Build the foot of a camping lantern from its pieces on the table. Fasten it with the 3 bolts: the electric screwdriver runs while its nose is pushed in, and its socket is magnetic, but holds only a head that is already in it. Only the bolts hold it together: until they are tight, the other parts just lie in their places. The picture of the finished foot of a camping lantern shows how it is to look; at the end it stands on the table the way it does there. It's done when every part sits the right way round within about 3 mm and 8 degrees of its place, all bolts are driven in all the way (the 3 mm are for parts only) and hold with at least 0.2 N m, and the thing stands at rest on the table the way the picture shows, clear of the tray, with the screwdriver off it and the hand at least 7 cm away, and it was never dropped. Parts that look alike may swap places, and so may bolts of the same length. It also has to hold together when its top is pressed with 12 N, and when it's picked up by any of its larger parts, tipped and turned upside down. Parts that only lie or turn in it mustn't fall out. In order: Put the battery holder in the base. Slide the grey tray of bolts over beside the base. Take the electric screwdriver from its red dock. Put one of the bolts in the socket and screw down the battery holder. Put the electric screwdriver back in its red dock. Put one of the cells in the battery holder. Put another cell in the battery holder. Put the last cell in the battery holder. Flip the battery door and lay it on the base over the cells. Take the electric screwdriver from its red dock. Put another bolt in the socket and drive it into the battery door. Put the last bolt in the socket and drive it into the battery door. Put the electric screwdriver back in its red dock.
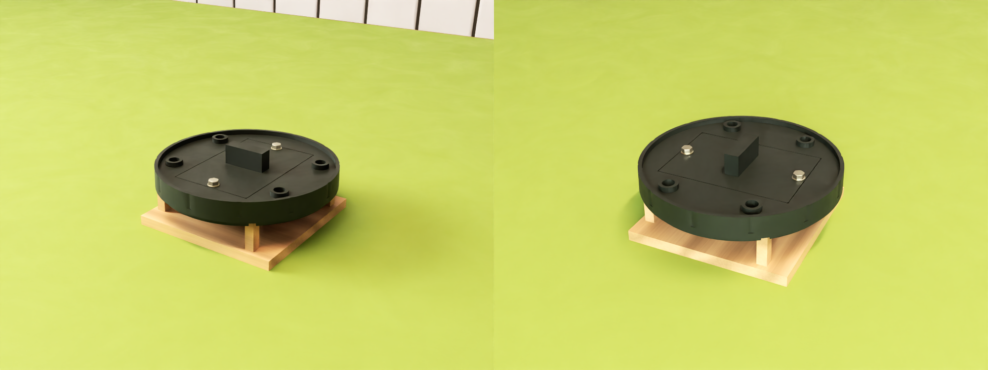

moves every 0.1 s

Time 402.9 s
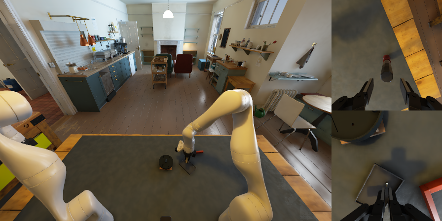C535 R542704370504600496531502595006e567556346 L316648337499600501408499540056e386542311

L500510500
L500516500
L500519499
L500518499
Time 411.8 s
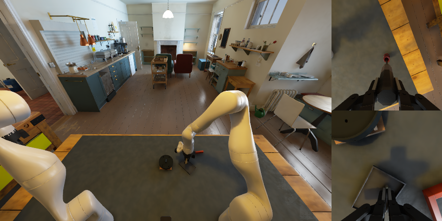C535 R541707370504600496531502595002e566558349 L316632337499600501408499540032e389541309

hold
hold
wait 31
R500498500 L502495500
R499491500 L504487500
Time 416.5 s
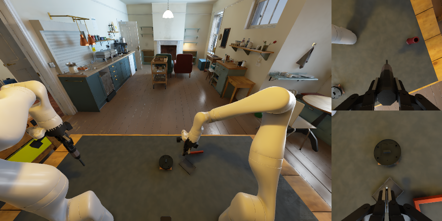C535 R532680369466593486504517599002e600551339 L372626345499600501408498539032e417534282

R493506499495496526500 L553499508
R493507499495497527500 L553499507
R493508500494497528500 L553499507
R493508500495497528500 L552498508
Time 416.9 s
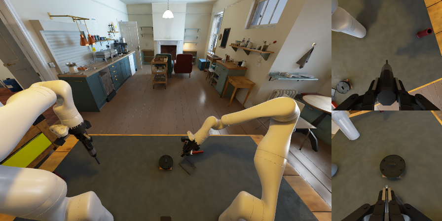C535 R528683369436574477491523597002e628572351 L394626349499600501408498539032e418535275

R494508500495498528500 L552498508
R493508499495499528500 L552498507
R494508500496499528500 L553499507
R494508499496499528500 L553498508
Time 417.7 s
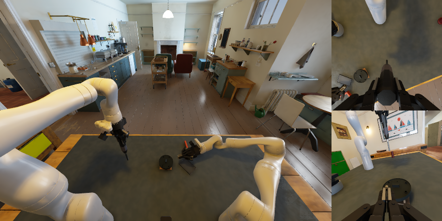C535 R523688368406515470473520594002e660641354 L439626355498600501408498539032e415534281

L552498508
L552498508
L552498508
L552498508
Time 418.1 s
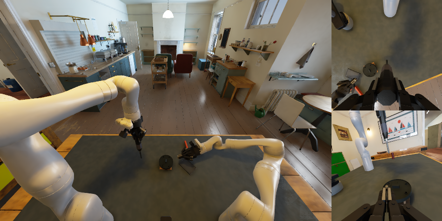C535 R523688368406514470473520594002e660642354 L458625358499600501408498539032e416535295

L552499507
L553499506
L553499506
L552499507
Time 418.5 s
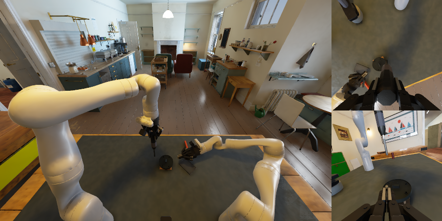C535 R523688368406514470473520594002e660642354 L480625361499600501408498540032e424538311

L552499507
L552499507
L552499507
L550500508
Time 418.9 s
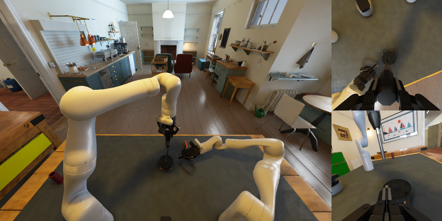C535 R523688368406514470473520594002e660642354 L502625364498600501408498540032e438544325

L543505506
L531513505
L518517503
L508515502
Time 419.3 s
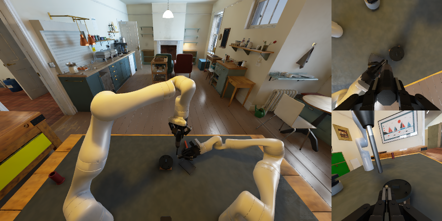C535 R523688368406514470473520594002e660642354 L518629366498600501408498540032e450551331

L502509500
L500504500
hold
hold
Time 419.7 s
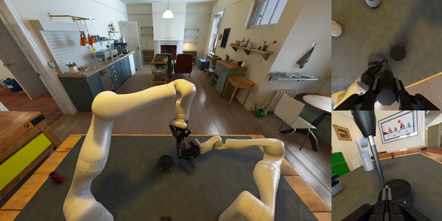C535 R523688368406514470473520594002e660642354 L520633366499600501408499540032e450551331

hold
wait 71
R500499500
R499497498
R498494497
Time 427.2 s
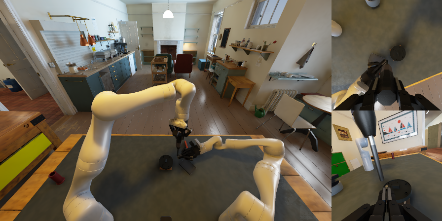C535 R523687368406514470473520594002e660642354 L519632366499600501408499540032e450551331

R498493497
R499494498
R500496498
R500497499
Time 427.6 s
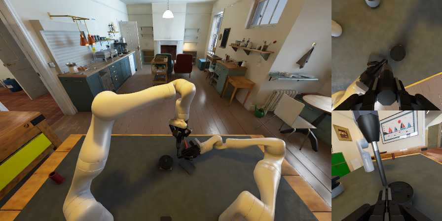C535 R522685367406514470473520594002e661640354 L519632366499600501408499540032e450551331

R500497500
R500497500
R499498498
R499499497
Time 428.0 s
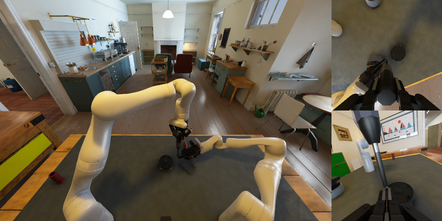C535 R522684367406514470473520594002e661639354 L519632366499600501408499540032e450551331

R499500497
R500500498503500500500
R500499500509500498500
R500498502514500497500
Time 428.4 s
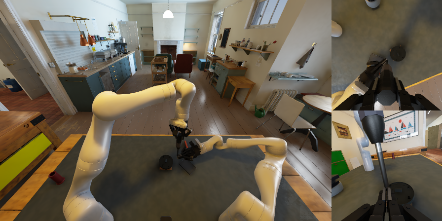C535 R522684366406517471473515595002e661638353 L519632366499600500408499540032e450551331

R500498502515500497500
R501499502512500498500
R501499502507500499500
hold
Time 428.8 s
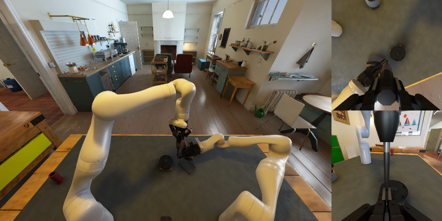C535 R522684367407525474473499596002e662632352 L519632366499600501408499540032e450551331

hold
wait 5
L500500500500499500500
L500500500500492500500
L500500500500484500500
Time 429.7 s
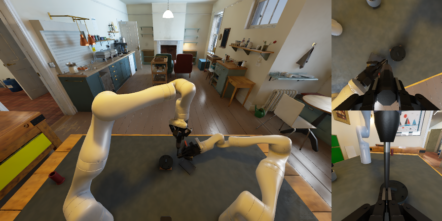C535 R522684367407525474473499596002e662632352 L519632366499600501408499538032e450551331

L500500500500481500500
L500499500500481500500
L500500500500481500500
L500500500500481500500e500500499
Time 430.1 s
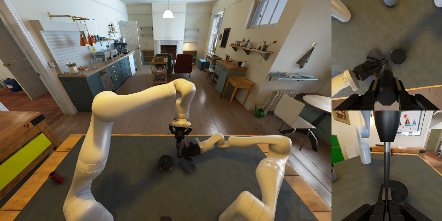C535 R522684367407525474473499596002e662633352 L520632366499600500400499508032e451550329

L500500500500480500500
L500500500500480500500
L501500500500481500500
L501500500500481500500
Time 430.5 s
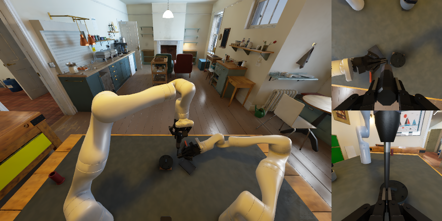C535 R522684367407525474473499596002e662632352 L520632366499600500402499479032e451550328

L501499500500481500500
L500499500500481500500
R500499500 L500500500500481500500
L500500499501481500500
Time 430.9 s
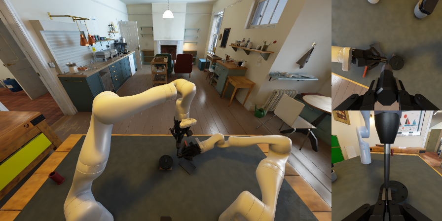C535 R522684367407525474473499596002e662632352 L520632366498600500412498452032e453550327

L500498500500481499500
R500499500 L501499500500482500500
L501499500500488500500
hold
